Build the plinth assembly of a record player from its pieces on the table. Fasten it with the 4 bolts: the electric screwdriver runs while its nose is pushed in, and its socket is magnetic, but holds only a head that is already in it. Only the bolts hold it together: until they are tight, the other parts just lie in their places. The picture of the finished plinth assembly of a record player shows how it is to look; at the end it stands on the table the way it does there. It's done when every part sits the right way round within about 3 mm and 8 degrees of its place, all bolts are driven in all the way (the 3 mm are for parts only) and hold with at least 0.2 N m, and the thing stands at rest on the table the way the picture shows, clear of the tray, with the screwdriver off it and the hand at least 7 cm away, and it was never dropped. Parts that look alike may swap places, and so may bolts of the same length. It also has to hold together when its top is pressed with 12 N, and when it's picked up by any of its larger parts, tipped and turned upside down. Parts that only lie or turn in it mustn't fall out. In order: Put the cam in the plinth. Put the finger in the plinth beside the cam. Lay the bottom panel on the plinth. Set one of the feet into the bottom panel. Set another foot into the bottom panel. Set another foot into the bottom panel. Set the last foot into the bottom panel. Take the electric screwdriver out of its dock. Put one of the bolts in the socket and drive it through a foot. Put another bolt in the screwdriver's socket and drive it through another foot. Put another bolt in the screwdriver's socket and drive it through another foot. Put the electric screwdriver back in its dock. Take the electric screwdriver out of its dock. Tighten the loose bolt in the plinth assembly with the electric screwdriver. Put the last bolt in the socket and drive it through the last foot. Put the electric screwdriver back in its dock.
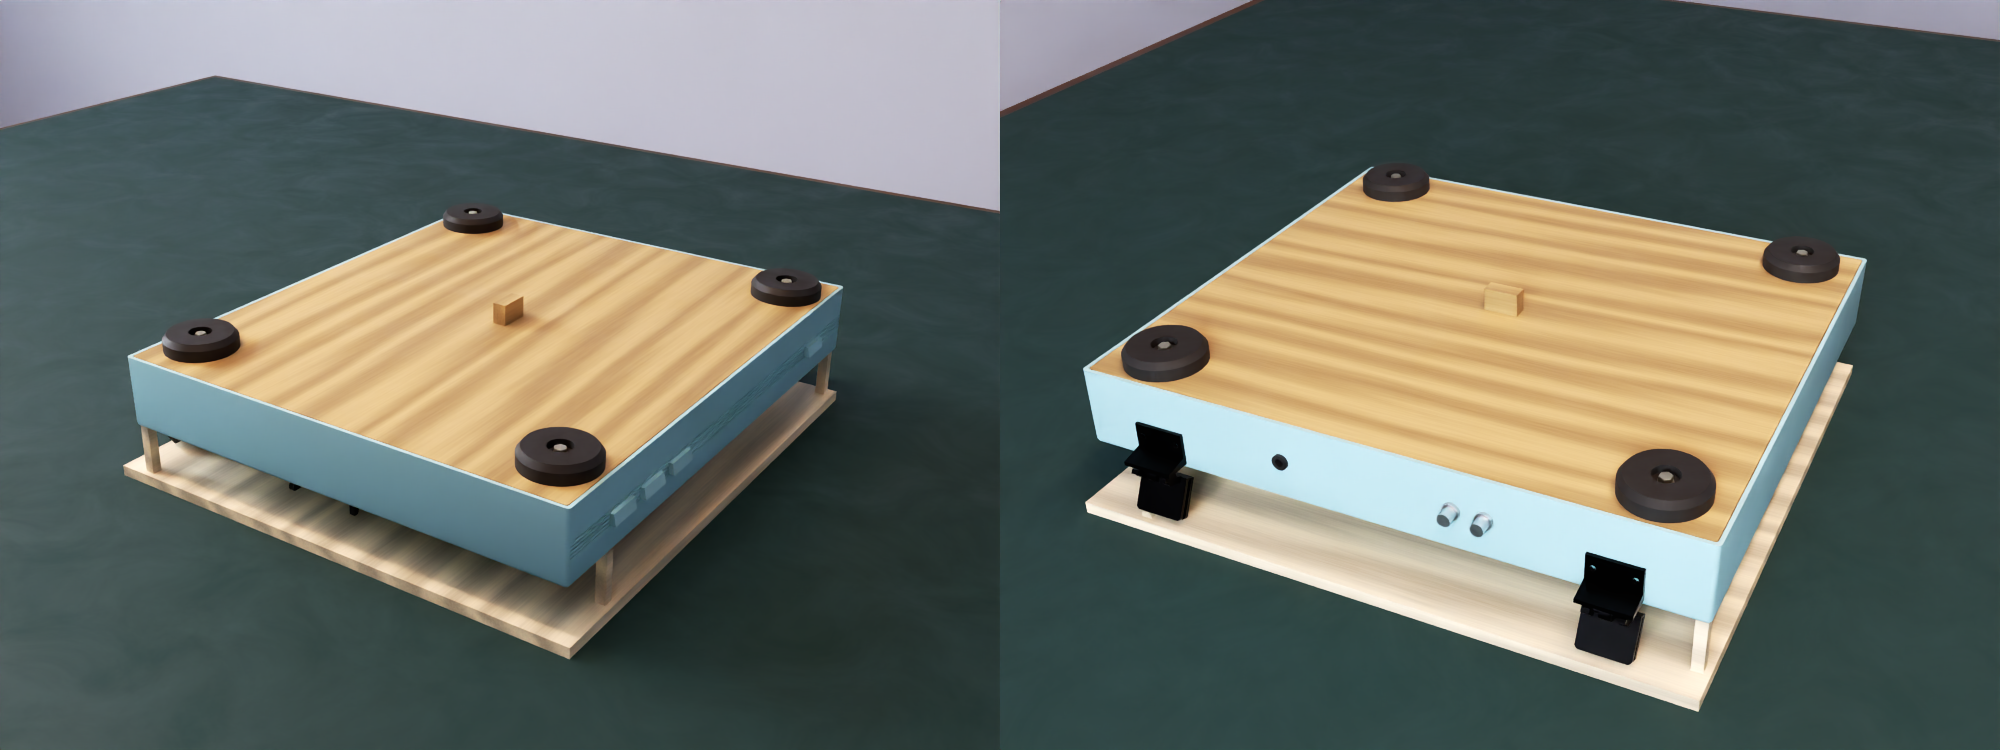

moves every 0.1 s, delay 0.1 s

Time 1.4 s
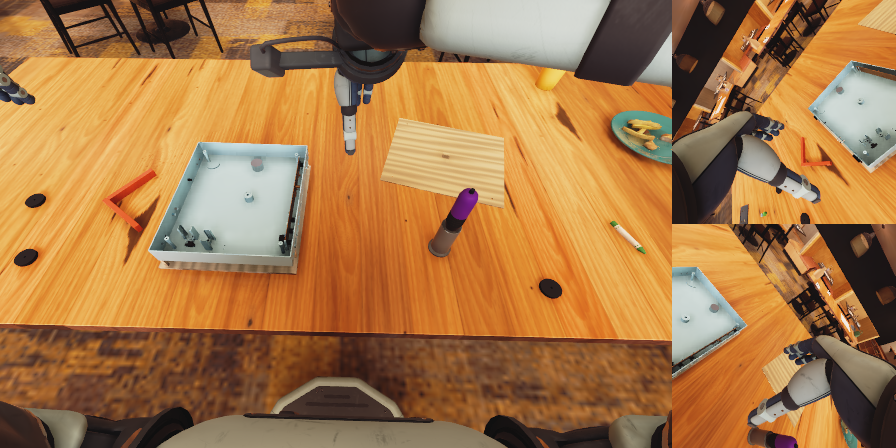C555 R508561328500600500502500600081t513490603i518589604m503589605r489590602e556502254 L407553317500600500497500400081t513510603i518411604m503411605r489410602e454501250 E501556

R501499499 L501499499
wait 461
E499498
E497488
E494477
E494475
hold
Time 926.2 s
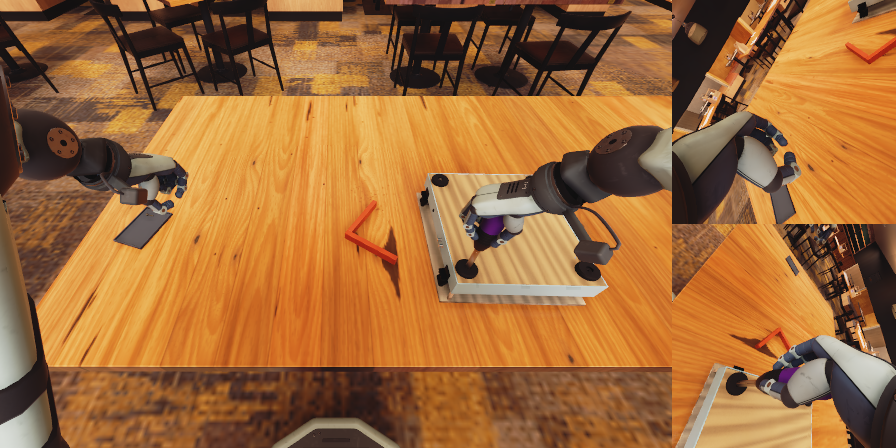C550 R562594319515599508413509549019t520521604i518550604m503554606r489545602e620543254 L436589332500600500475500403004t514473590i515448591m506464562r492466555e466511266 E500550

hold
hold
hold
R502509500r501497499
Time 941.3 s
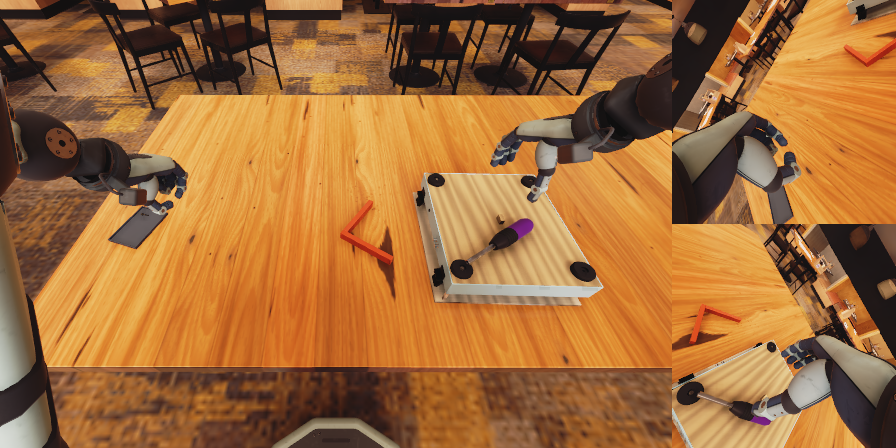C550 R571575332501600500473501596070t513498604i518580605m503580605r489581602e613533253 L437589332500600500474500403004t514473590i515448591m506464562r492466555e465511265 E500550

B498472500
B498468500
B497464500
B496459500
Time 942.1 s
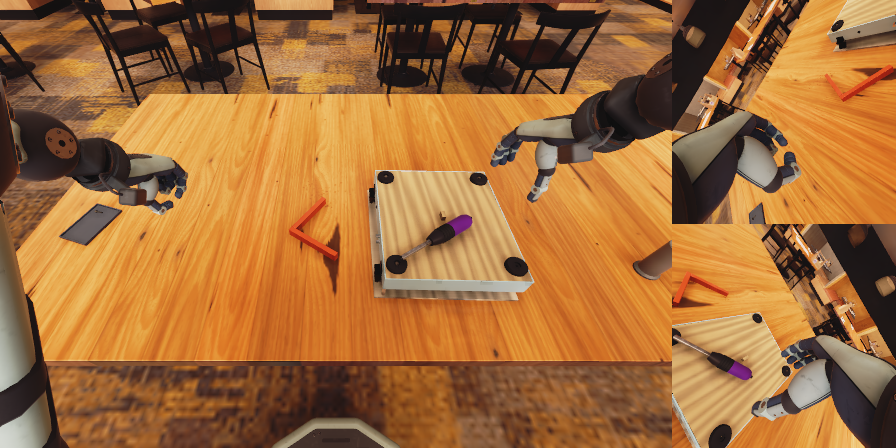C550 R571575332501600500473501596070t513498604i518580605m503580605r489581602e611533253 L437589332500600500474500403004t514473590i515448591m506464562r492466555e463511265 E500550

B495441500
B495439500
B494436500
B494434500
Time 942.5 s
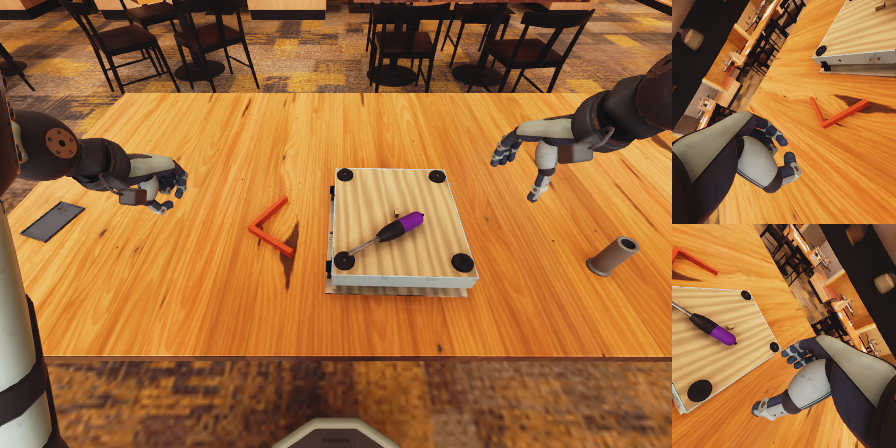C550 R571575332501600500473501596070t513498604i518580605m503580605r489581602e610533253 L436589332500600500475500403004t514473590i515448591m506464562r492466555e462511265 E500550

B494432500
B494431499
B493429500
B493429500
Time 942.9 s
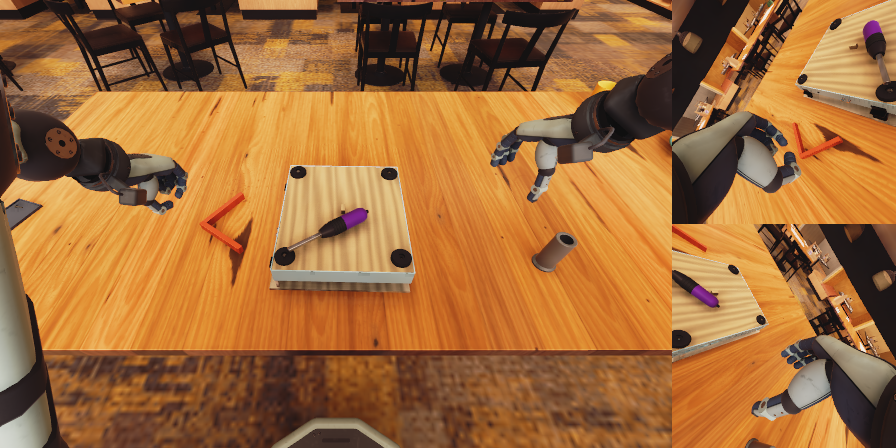C550 R571575332501600500473501596070t513498604i518580605m503580605r489581602e610533253 L436589332500600500475500403004t514473590i515448591m506464562r492466555e462511265 E500550

B494428500
B494428499
B494428500
B494429500
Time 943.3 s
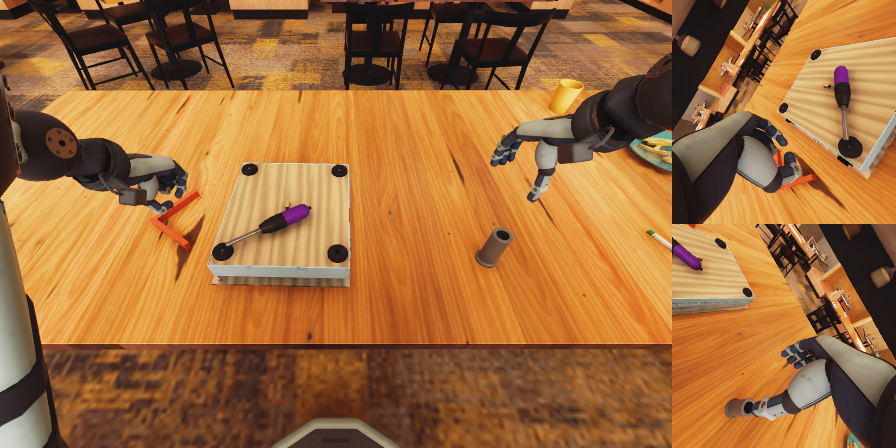C550 R571575332501600500473501596070t513498604i518580605m503580605r489581602e610533253 L436589332500600500475500403004t514473590i515448591m506464562r492466555e462511265 E500550

B494429500
B494430500
B494432500
B494435500
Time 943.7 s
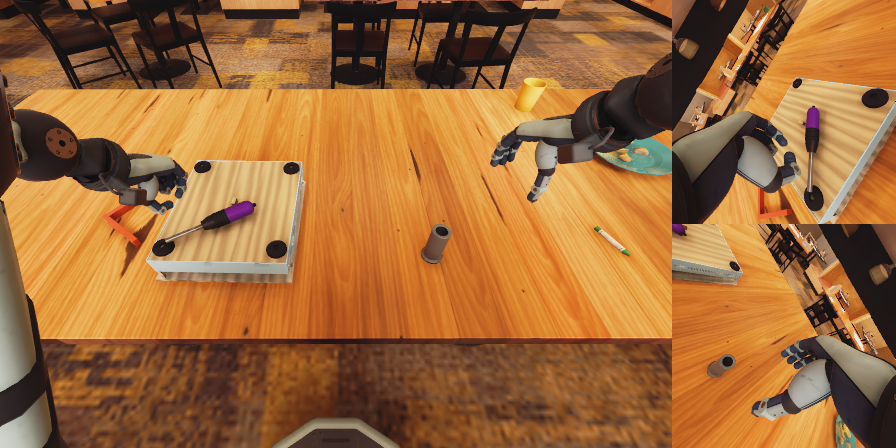C550 R571575332501600500473501596070t513498604i518580605m503580605r489581602e610533253 L436589332500600500475500403004t514473590i515448591m506464562r492466555e462511265 E500550

B494437500
B494439500
B495442500
B495445500
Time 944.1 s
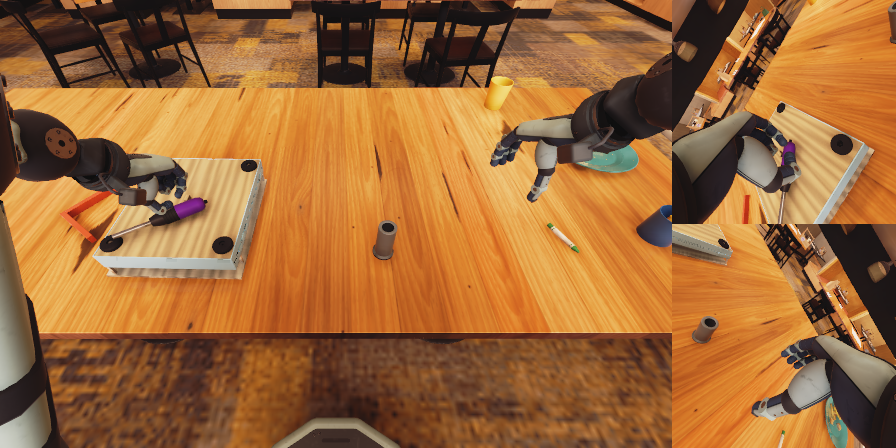C550 R571575332501600500473501596070t513498604i518580605m503580605r489581602e610533253 L436589332500600500475500403004t514473590i515448591m506464562r492466555e462511265 E500550

B496448500
R498499499 B496452500
B496457500
B496461500
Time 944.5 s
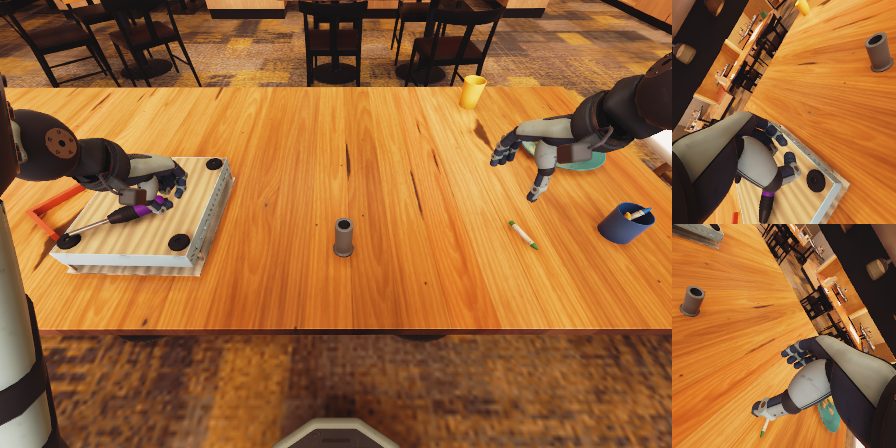C550 R571575332500600500473501596070t513498604i518580605m503580605r489581602e611533253 L436589332500600500475500403004t514473590i515448591m506464562r492466555e463511265 E500550

B497464500
B498469500
B498474500
B498478500
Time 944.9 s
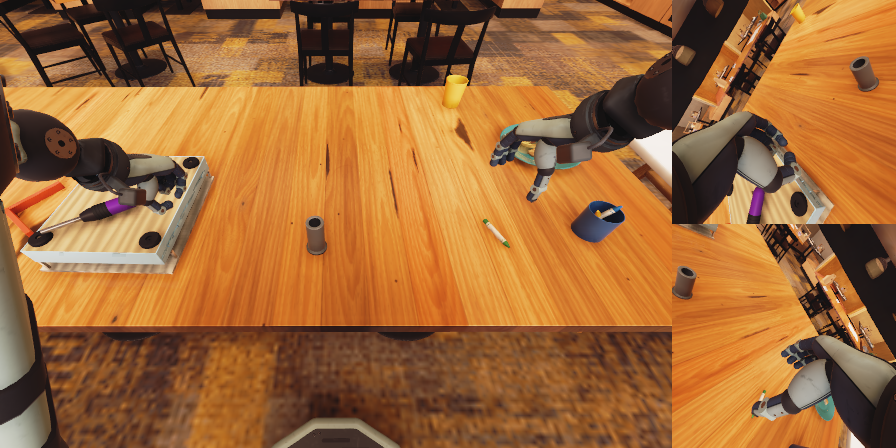C550 R571575332501600500473500596070t513498604i518580605m503580605r489581602e612533253 L436589332500600500475500403004t514473590i515448591m506464562r492466555e463511265 E500550

B498483500
B499488500
B499494500
hold
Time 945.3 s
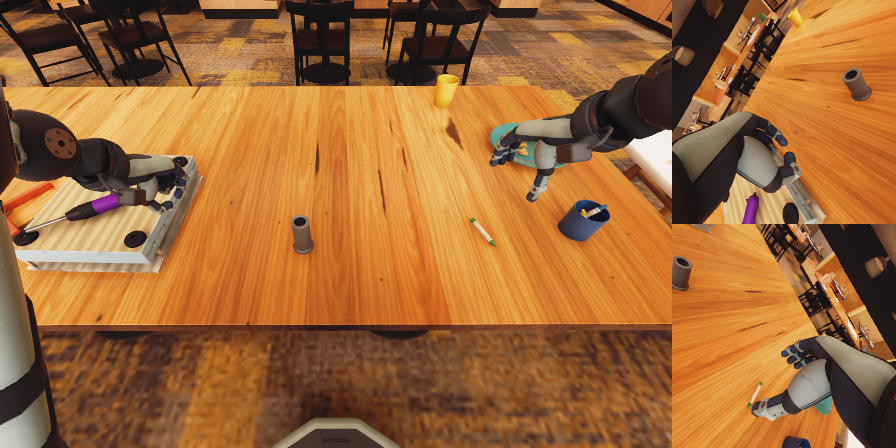C550 R571575332501600500473501596070t513498604i518580605m503580605r489581602e613533253 L436589332500600500475500403004t514473590i515448591m506464562r492466555e464511265 E500550

hold
hold
hold
hold
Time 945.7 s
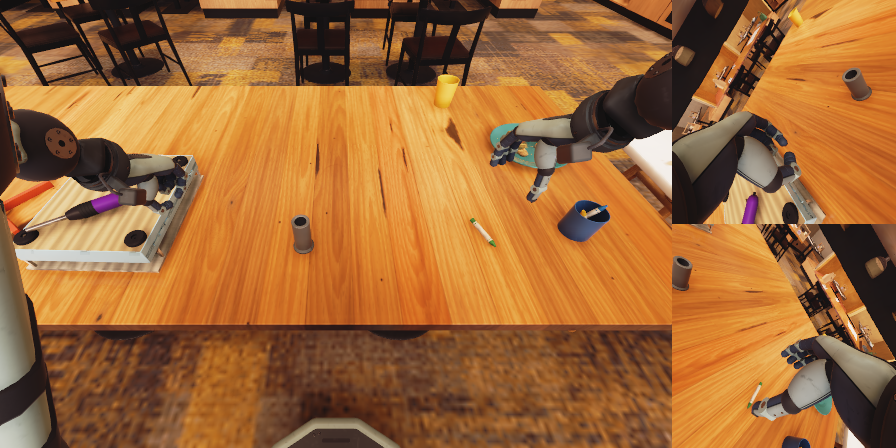C550 R571575332501600500473501596070t513498604i518580605m503580605r489581602e614533253 L436589332500600500475500403004t514473590i515448591m506464562r492466555e466511265 E500550

hold
hold
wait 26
Lt500501502i499498503m499500501r500500501
Lt500508509i499489511m499498513r500501507
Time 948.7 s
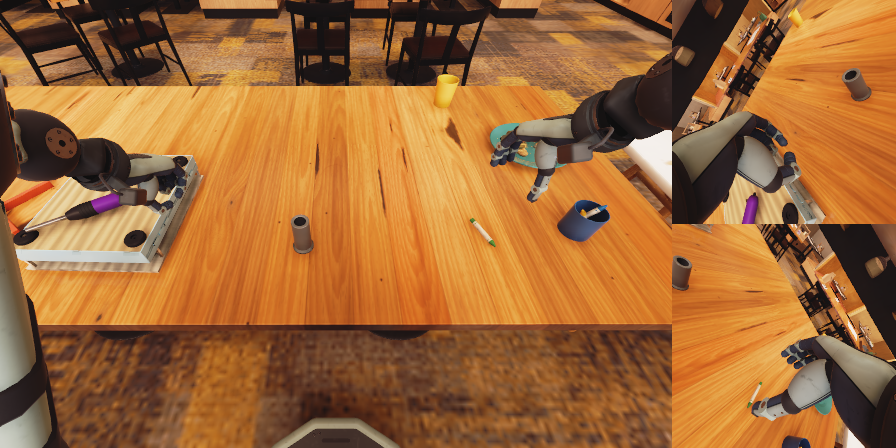C550 R571575332501600500473501596070t513498604i518580605m503580605r489581602e614533253 L436589332500600500475500403004t514473590i515448591m506464562r492466555e466511265 E500550

Lt500521514i499475514m498487531r499498525
Lt501530512i502468509m498460540r498474544
Lt499528505i504476502m499450529r496451540
Lt498518500i504488499m500464513r499450523
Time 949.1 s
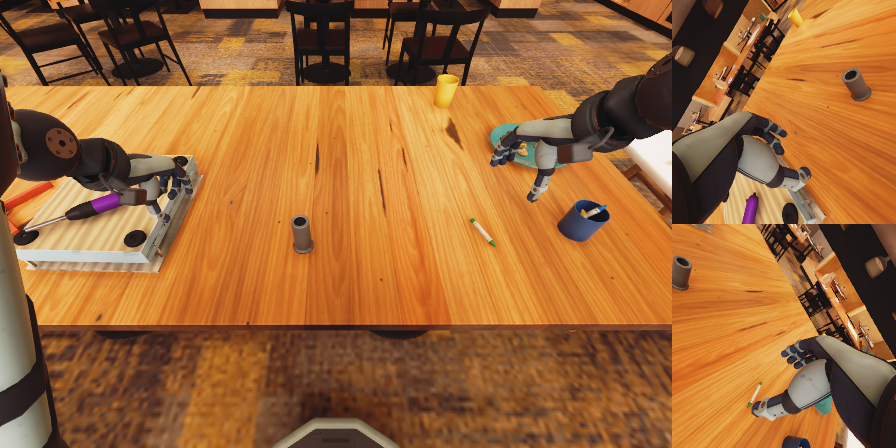C550 R571575332501600500473501596070t513498604i518580605m503580605r489581602e614533253 L436589332500600500475500403053t515496605i515420606m503442600r490457591e466511265 E500550

Lt498510498i502494499m500480501r500465504
Lm500491500r501484498
Lr500493498
Lm500497500
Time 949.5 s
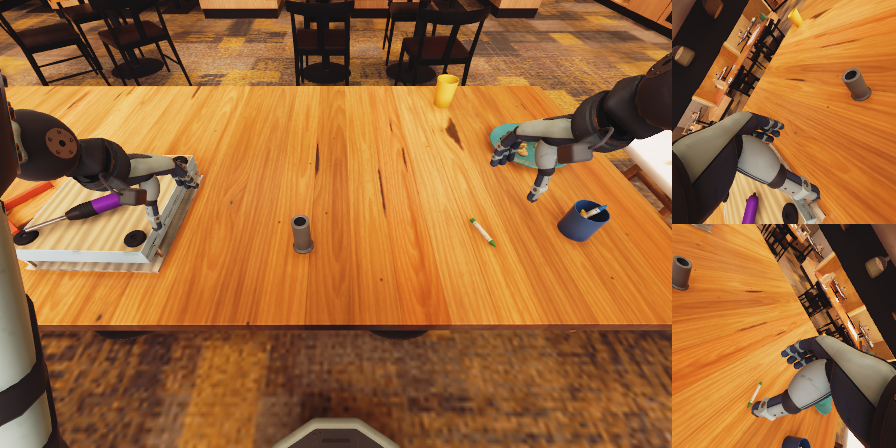C550 R571575332501600500473501596070t513498604i518580605m503580605r489581602e614533253 L436589332500600500475500403081t513510603i518410604m503412606r490412603e466511265 E500550

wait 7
Lt500494502i500502501m500502500r500502500
L493501501500498500500t500490501i500505501m500505499r500506500
L485502505500495500500t500487501i500508501m500508500r500509500
L475503509500491500500t500488500i500510501m500510500r500510500
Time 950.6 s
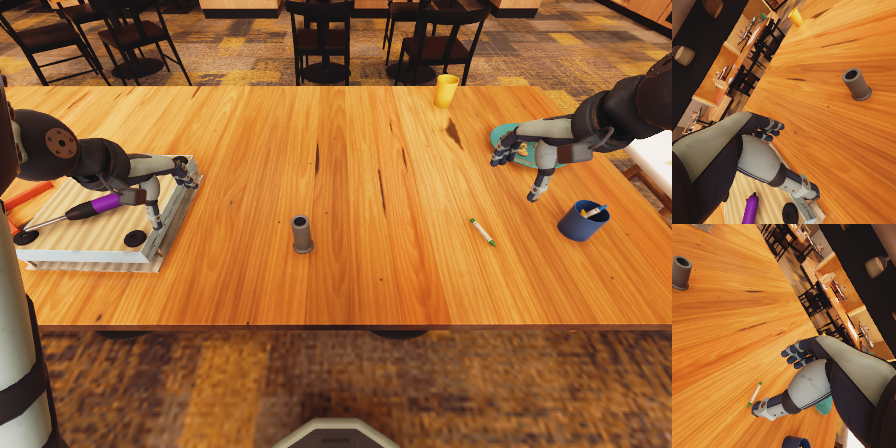C550 R571575332501600500473501596070t513498604i518580605m503580605r489581602e614533253 L435589332500600500475500403081t513506604i518413605m503412605r490413602e465511265 E500550

L467504511500487500500t500490500i500510500m500511500r500511500
L460506513501485500500t500496500i500510500m500511500r500511500
L455507515501484500500t500495500i500509500m500510500r500505500
L454507515500484500500t500494500i500501500m500501500r500503500
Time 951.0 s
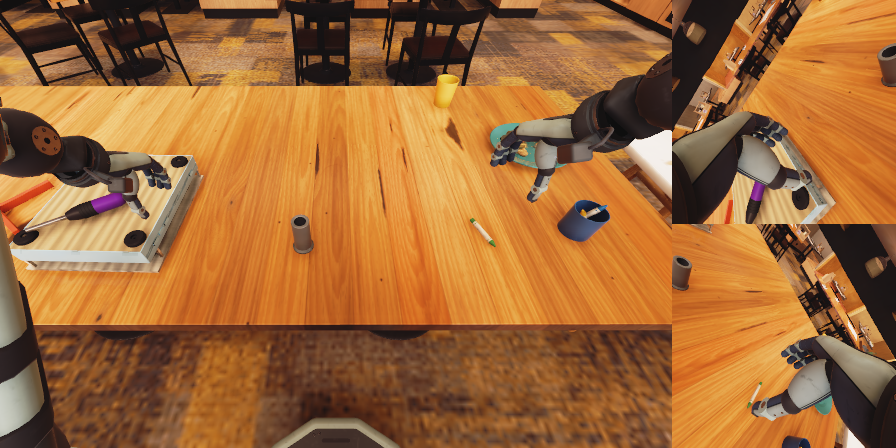C550 R571575332501600500473501596070t513498604i518580605m503580605r489581602e614533253 L423591337500600500492500400056t513493605i518425605m503425605r490426602e459512270 E500550

L454507515500483500500t500493500i500499500m500499500r500502500
L454506515501483500500t500494500i500499500m500499500r500503500
L455506516501483501500i500501500
L455506516500483501500i500502500
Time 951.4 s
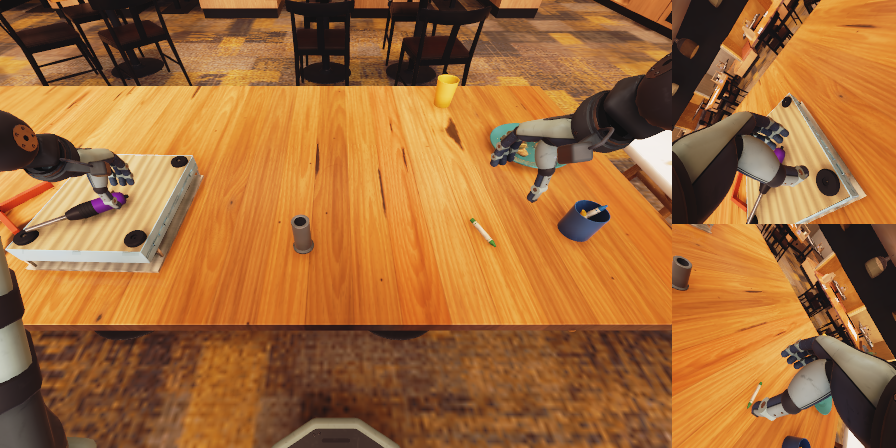C550 R571575332501600500473501596070t513498604i518580605m503580605r489581602e614533253 L404594344501600500517500401047t513487605i518427605m503427605r490430602e449516276 E500550

L455506516500484500500t500504500i500504500m500504500
L456506516501484500500i500503500
L458506515501484501500
L465510512501486501500m500501500
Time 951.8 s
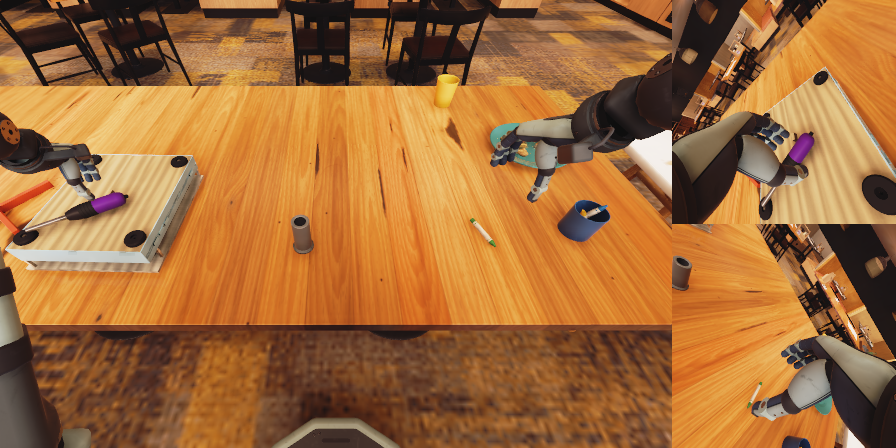C550 R571575332501600500473501596070t513498604i518580605m503580605r489581602e614533253 L384597351501600500540500408045t513488605i518431606m503430605r490431602e438523282 E500550

L473514508500490500500
L485515504500495500500
L494514501
L500509499
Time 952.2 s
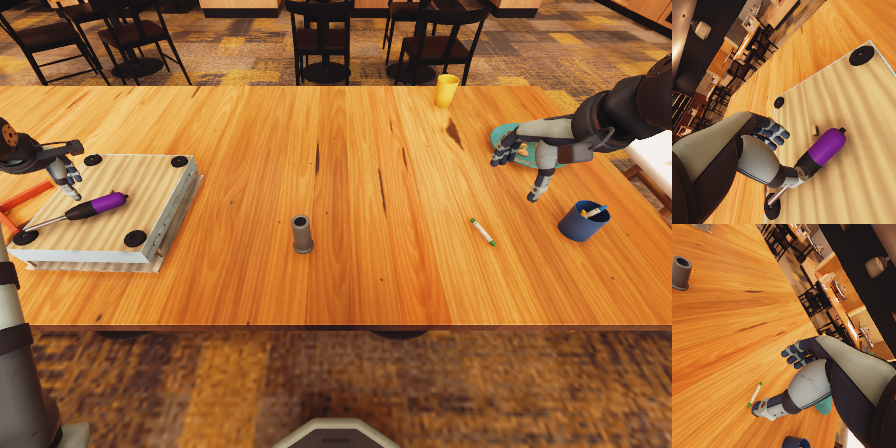C550 R571575332501600500473501596070t513498604i518580605m503580605r489581602e614533253 L373603355501600500553499415046t513490605i518431606m503431605r490431602e431530287 E500550

hold
hold
hold
hold
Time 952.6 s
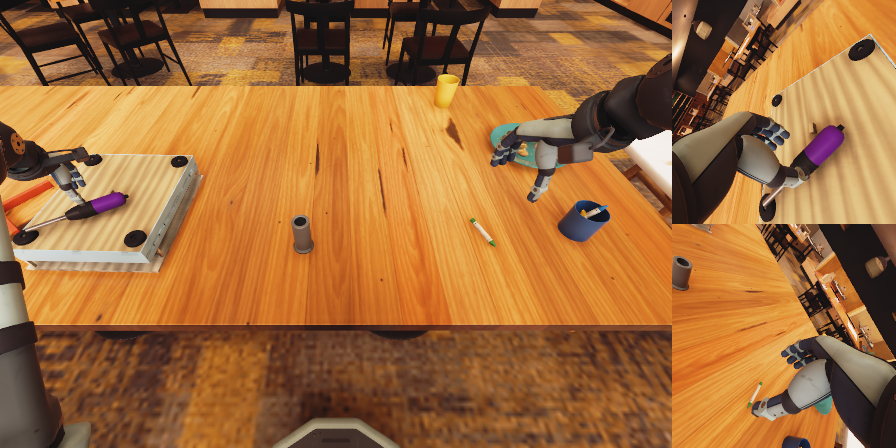C550 R571575332501600500473501596070t513498604i518580605m503580605r489581602e614533253 L373605355500600500553500415046t513490605i518431606m503431605r490431602e431531287 E500550

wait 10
L500501499
L500508498
L501515498e502509507
L501519498
L501519498
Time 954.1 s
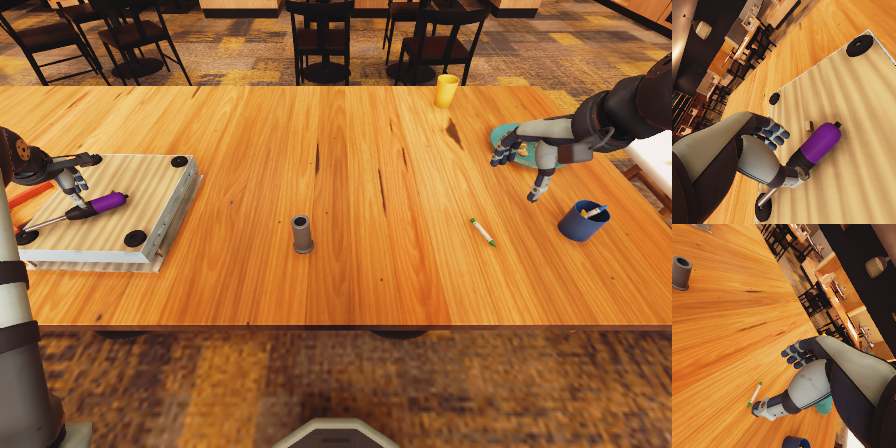C550 R571575332501600500473501596070t513498604i518580605m503580605r489581602e614533253 L373609355500600500553500415046t513490605i518431606m503431605r490431602e431533289 E500550

L500517498
L500513498
L500507498
hold
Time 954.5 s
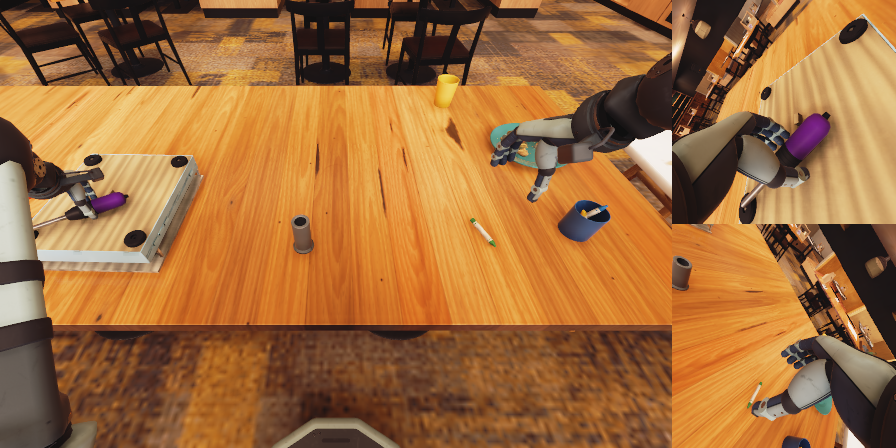C550 R571575332501600500473501596070t513498604i518580605m503580605r489581602e614533253 L373616355500600500553500415046t513490605i518431606m503431605r490431602e431536291 E500550

hold
Lt500498500i500502500m500503500r500502500
Lt500494500i500506500m500506500r500506500
Lt500491500i500509500m500509500r500509500
Lt500490500i500505500m500505500
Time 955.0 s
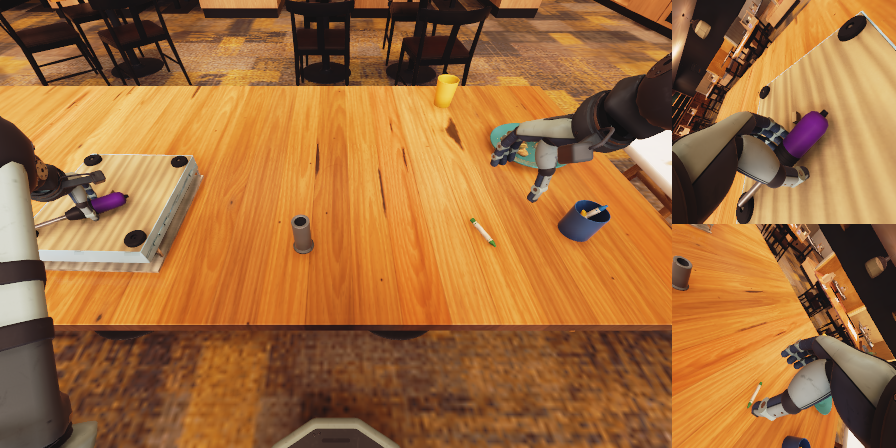C550 R571575332501600500473501596070t513498604i518580605m503580605r489581602e614533253 L373617355500600500553500415042t513488605i518433606m503434605r490433602e431536291 E500550

Lt500496500i500506500m500501500r500505500
Lt500501500i500502500m500501500r500504500
Lt500493498i500505499m500503499r500501500
Lt501485496i500508498m500506499r500502500
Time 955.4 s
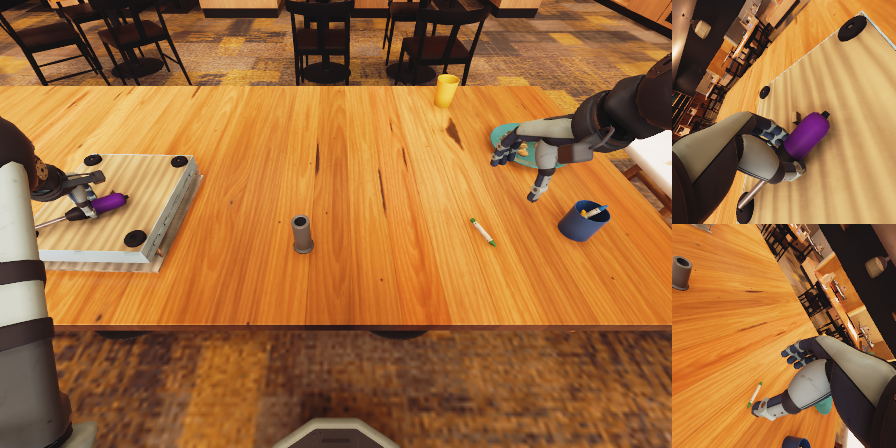C550 R571575332501600500473501596070t513498604i518580605m503580605r489581602e614533253 L373617355500600500553500415031t513482605i518440606m503438605r490440602e431536291 E500550

Lt502479494i500510497m500506498r500502499
Lt502482495r500503499
Lt501481495i499512497m500507498
hold
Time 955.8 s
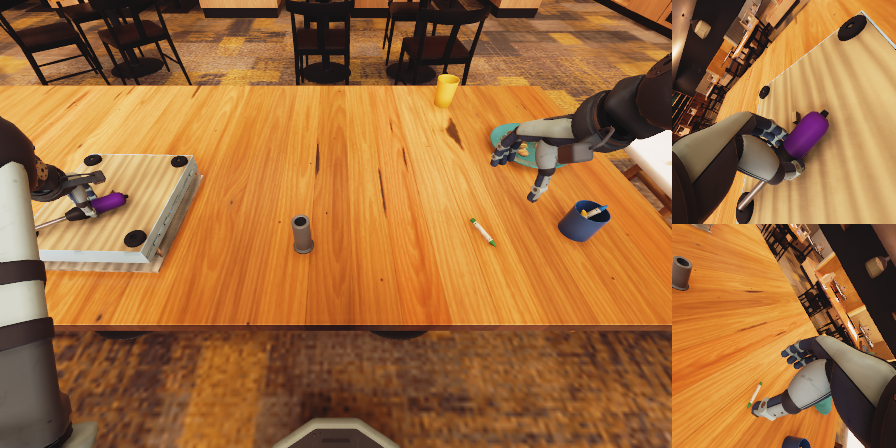C550 R571575332501600500473501596070t513498604i518580605m503580605r489581602e614533253 L373617355500600500553500415026t513480604i518441605m503440605r489440602e431536291 E500550

hold
hold
hold
hold
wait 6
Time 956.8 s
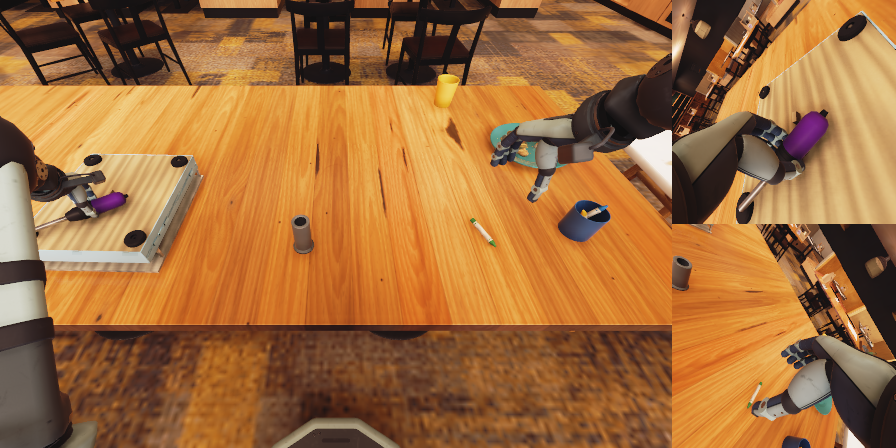C550 R571575332501600500473501596070t513498604i518580605m503580605r489581602e614533253 L373617355500600500553500415026t513480604i517441605m503441605r489440602e431536291 E500550

hold
hold
hold
Lt500481494
hold
hold
hold
Lt500482495
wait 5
Lt499481495
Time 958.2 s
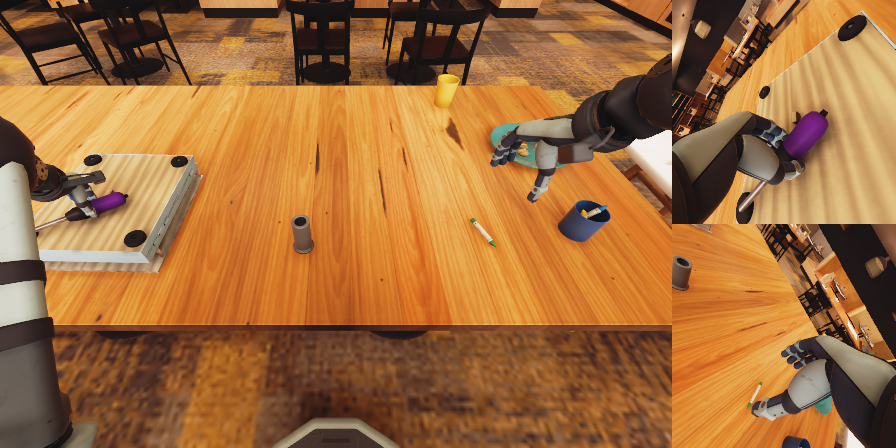C550 R571575332501600500473501596070t513498604i518580605m503580605r489581602e614533253 L373617355500600500553500415026t513480604i517441605m503441605r489440602e431536291 E500550

hold
hold
Li501511497
hold
hold
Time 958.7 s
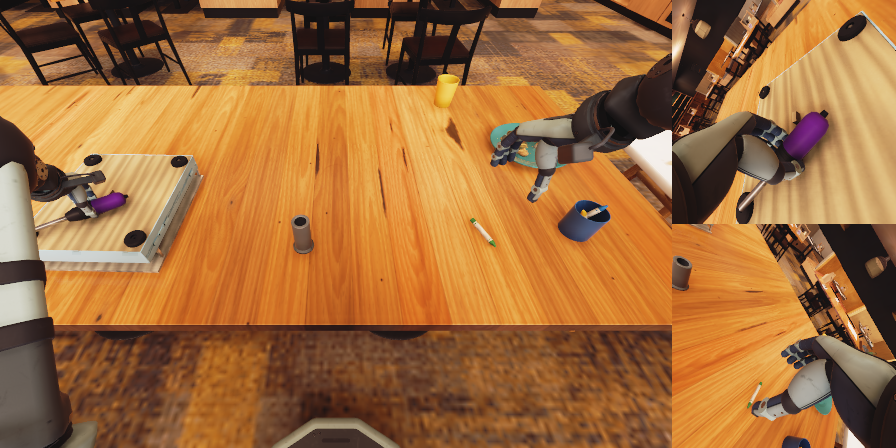C550 R571575332501600500473501596070t513498604i518580605m503580605r489581602e614533253 L373617355500600500553500415026t512480604i517441605m503441605r489440602e431536291 E500550

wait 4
Lt500481494
hold
hold
L500497499
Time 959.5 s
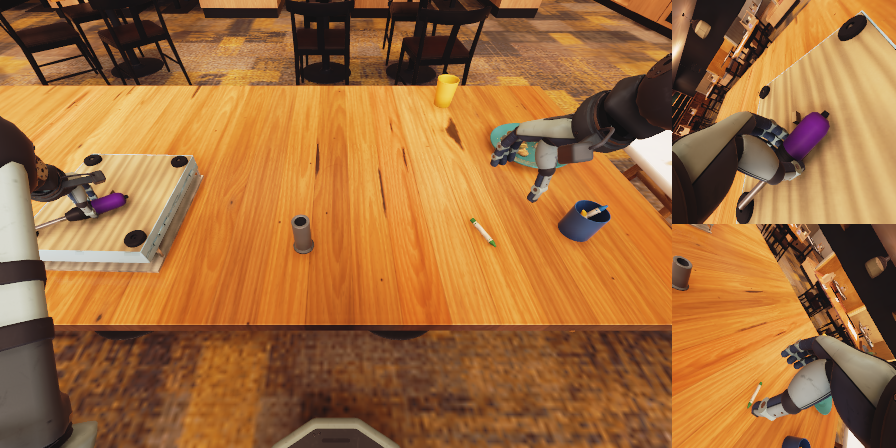C550 R571575332501600500473501596070t513498604i518580605m503580605r489581602e614533253 L373617355500600500553500415026t512480604i518442605m503441605r489440602e431536291 E500550

L500490499
L500480499t501481495i499510498
L501466499
L501457499
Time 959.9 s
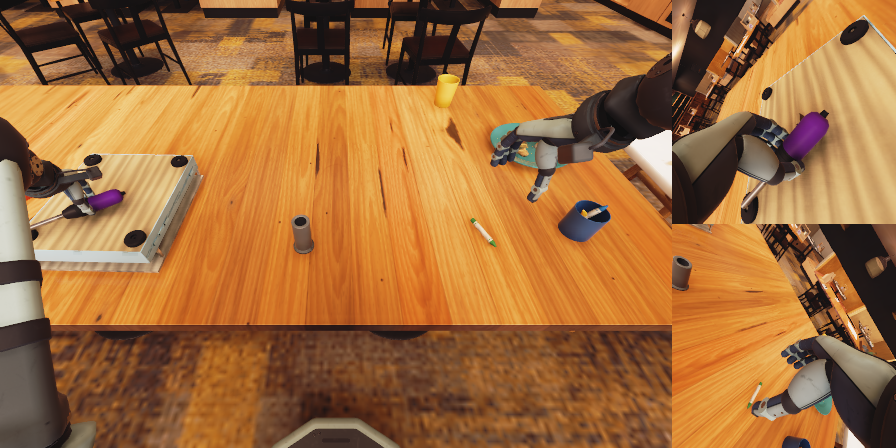C550 R571575332501600499473501596070t513498604i518580605m503580605r489581602e614533253 L373613354500600500553500415026t512480604i518442605m503441605r489440602e431534290 E500550

L501450499
L503450498501501498500
L514457497502502493500
L526468496503503489500
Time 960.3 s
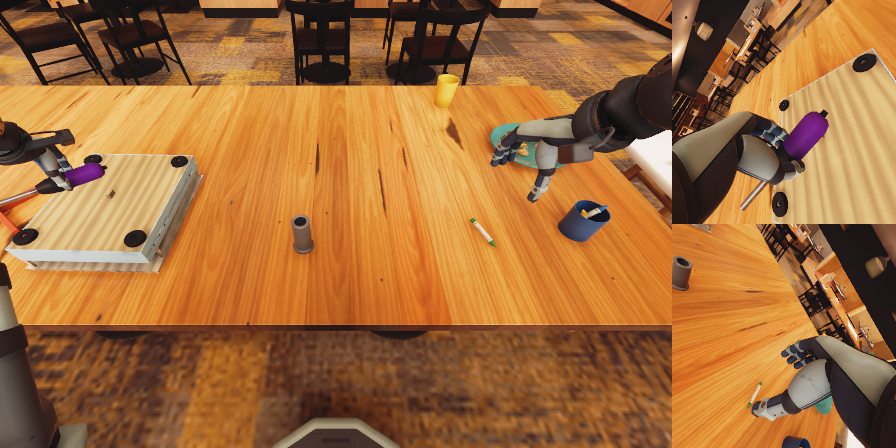C550 R571575332501600500473501596070t513498604i518580605m503580605r489581602e614533253 L373594355501600501553500415026t512480604i518441605m503441605r489440602e432526284 E500550

L536481497504504485500
L540491497505505483500
L542496496505505482500e497491488
L543496495506505482500
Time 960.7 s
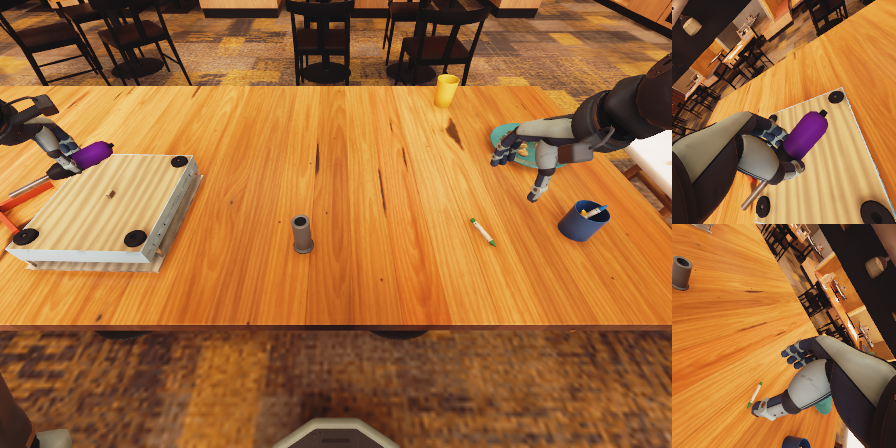C550 R571575332501600500473501596070t513498604i518580605m503580605r489581602e614533253 L388585354521598506548495412026t512480604i518441605m503441605r489440602e431519276 E500550

L544496495506505482500
L543496495505505482500
L543496495505505483500
L543497495505505483500
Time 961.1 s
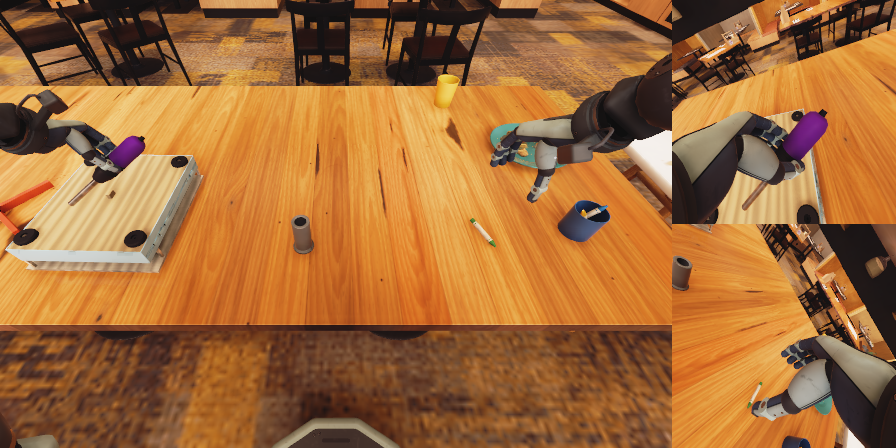C550 R571575332501600500473501596070t513498604i518580605m503580605r489581602e614533253 L407584352546588511539491408026t512480604i518441605m503441605r489440602e429516271 E500550

L543497495506505482500i500511497
L542497496506505482500
L542497496505505482500
L543498495505505482500
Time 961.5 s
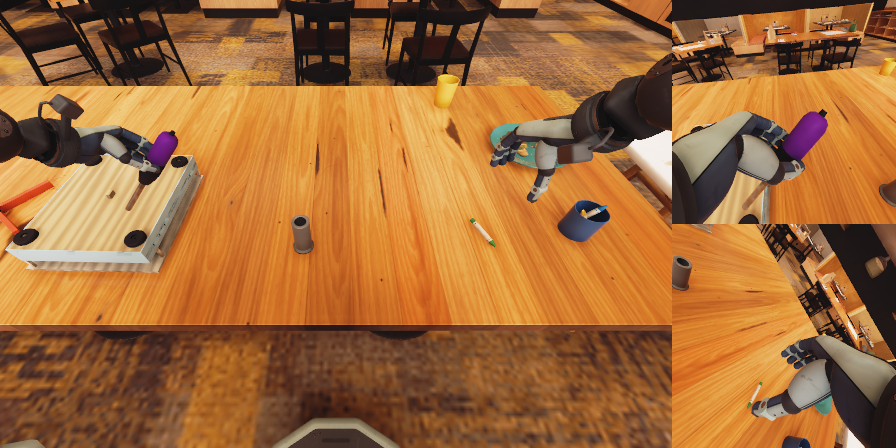C550 R571575332501600500473501596070t513498604i518580605m503580605r489581602e614533253 L426583351568572513530490405026t512480604i518442605m503441605r489440602e426515267 E500550

L543497494505505483500e494505503
L544497494505505483500
L545497495505505482500
L545497495506504482500t502481495
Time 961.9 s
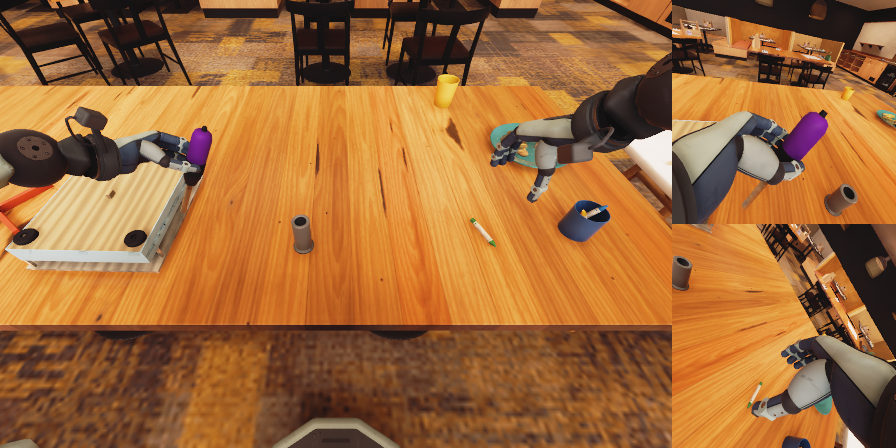C550 R571575332501600500473501596070t513498604i518580605m503580605r489581602e614533253 L445581349585552512520490403026t512480604i518442605m503441605r489440602e423516267 E500550

L544498495506504483500
L544498495505505482500
L543498495505505482500
L542498495505505483500
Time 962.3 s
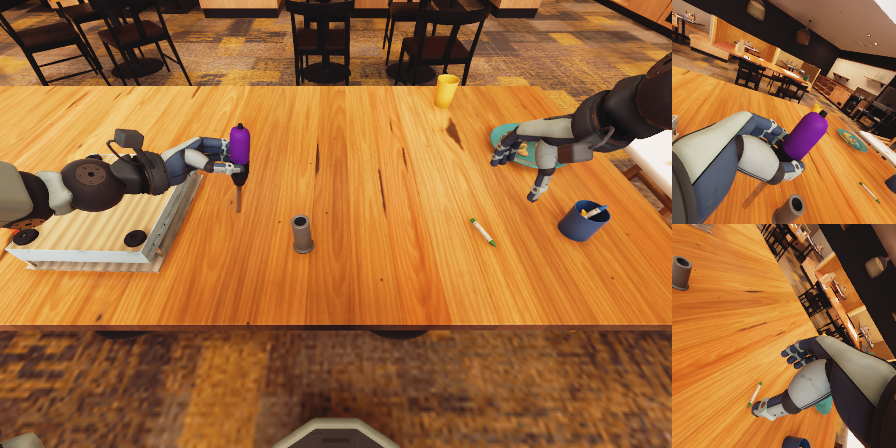C550 R571575332501600500473501596070t513498604i518580605m503580605r489581602e614533253 L464580348596527509511494401026t512480604i518442605m503441605r489440602e420521272 E500550

L540499496505505484500
L535502497504504486500
L522507498503502491500
L510510498502501496500t503481495e504516515
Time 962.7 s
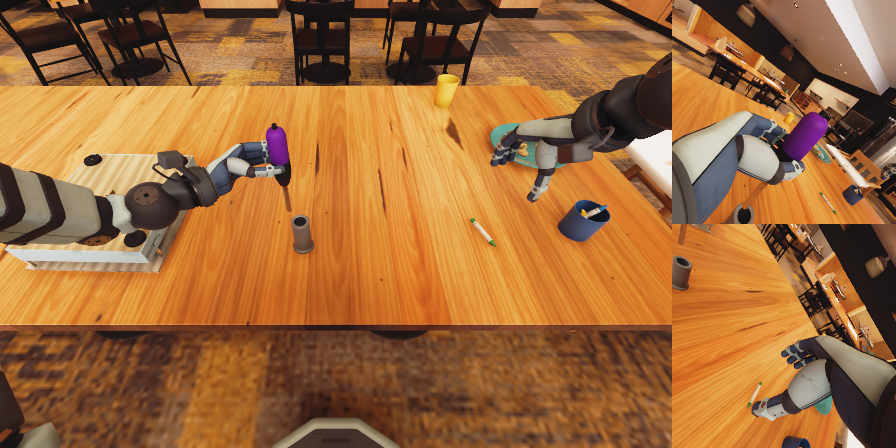C550 R571575332501600500473501596070t513498604i518580605m503580605r489581602e614533253 L481579346600503504504499400026t512480604i518442605m503441605r489440602e419531282 E500550

L502506498
hold
hold
hold
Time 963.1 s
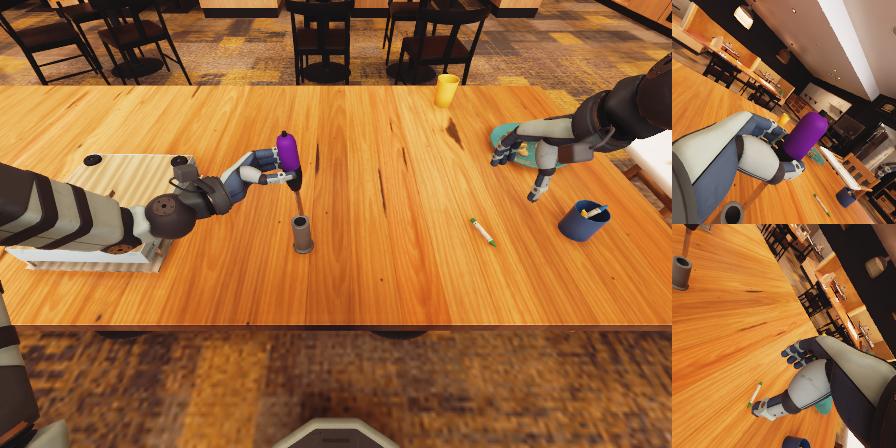C550 R571575332501600500473501596070t513498604i518580605m503580605r489581602e614533253 L484582346600500503503500400026t513480604i518442605m503441605r489440602e420535285 E500550

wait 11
Li499511497
hold
hold
hold
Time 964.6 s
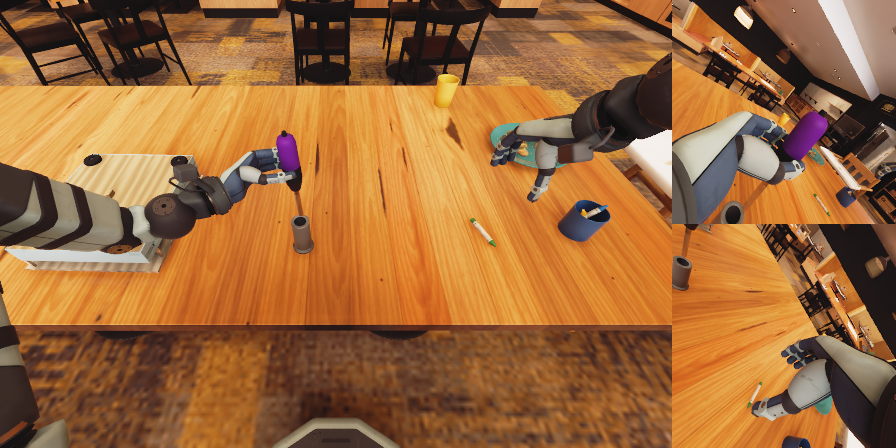C550 R571575332501600500473501596070t513498604i518580605m503580605r489581602e614533253 L484582346600500503503500400026t513480604i517442605m503441605r489441602e420535285 E500550

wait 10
L500501499
L500506500501500502500t502481495
L500510500501500504500
L500514500501500504500
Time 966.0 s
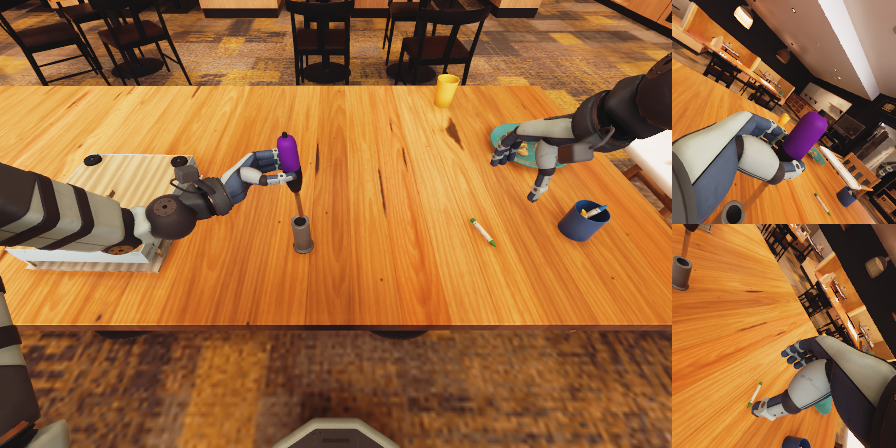C550 R571575332501600500473501596070t513498604i518580605m503580605r489581602e614533253 L484583346600501503503501400026t513480604i517442605m503441605r489441602e420535286 E500550

L501518500501500503500
L501522499
L500525498e493524510
L500527498i500510497e489528509
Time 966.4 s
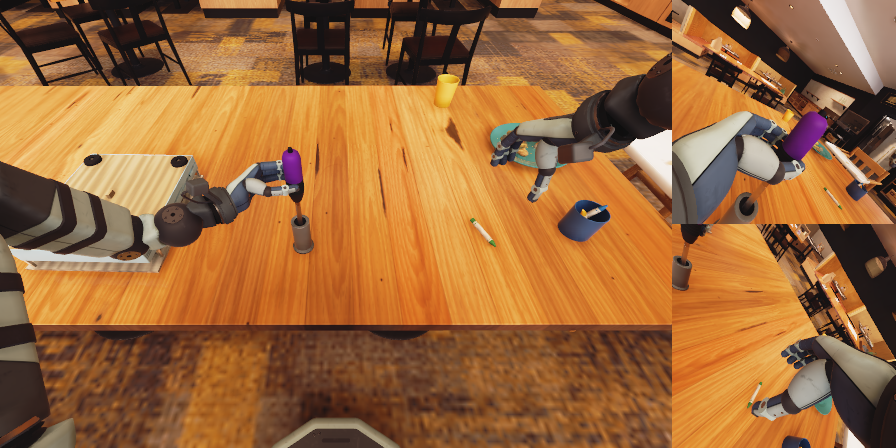C550 R571575332501600500473501596070t513498604i518580605m503580605r489581602e614533253 L484591347600505503503502400026t513480604i517442605m503441605r489441602e420540289 E500550

L500526499m501507497
L501521499
L501516499
L501511499m500506498e497514504
